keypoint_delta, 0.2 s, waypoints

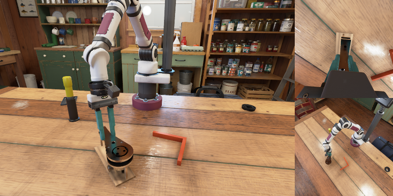R -124 314 449, 8 99 -14, 83 1 56, 23. Camera 395, 0 38 93, 100 -1 0

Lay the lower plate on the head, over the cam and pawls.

R498502501523500511485500485
